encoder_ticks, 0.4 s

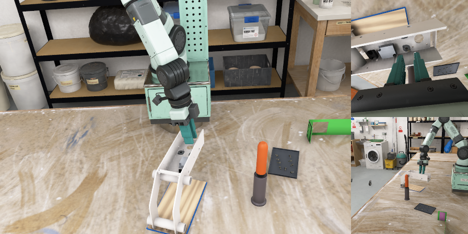R joints 28 35 42 127 -33 24 -33, 384 51 950, 6 17 -98, -95 32 0, 22. Camera 1247 88 1579, -84 -8 -54, -4 100 -8
2371,2444,2530,3496,1667,2326,1667,22

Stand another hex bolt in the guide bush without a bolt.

2091,2413,2430,3428,1688,2497,1954,22
